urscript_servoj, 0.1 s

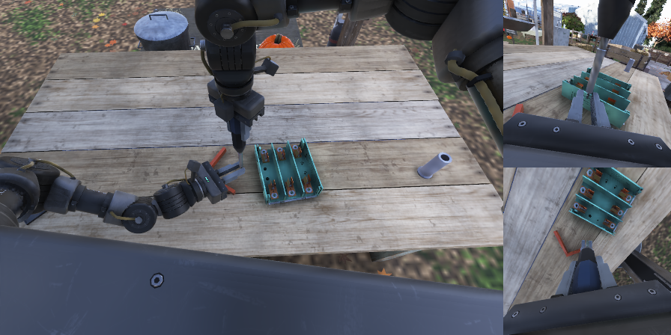R joints 107 -12 -101 87 -76 17 42, 452 81 273, 0 0 -100, -55 -84 0, 33. L joints 42 43 -111 112 44 -11 -140, 447 88 100, 66 -73 -18, -74 -67 0, 14. Torso joints 775. Base. Head 7 60. Camera 117 8 694, 49 6 -87, 12 -99 0
servoj([1.8629, -0.2086, -1.7661, 1.5135, -1.3319, 0.3000, 0.7361]) # right
rq_move(179) # right
servoj([0.7288, 0.7521, -1.9442, 1.9513, 0.7660, -0.1927, -2.4379]) # left
rq_move(222) # left
set_torso([0.775])
set_base([0.000, 0.000, 0.0000])
set_head([0.1222, 1.0487])

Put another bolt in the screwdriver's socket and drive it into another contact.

servoj([1.8648, -0.2081, -1.7644, 1.5137, -1.3331, 0.3020, 0.7362]) # right
rq_move(255) # right
servoj([0.7276, 0.7521, -1.9446, 1.9510, 0.7675, -0.1917, -2.4391]) # left
set_base([0.000, 0.000, -0.0003])
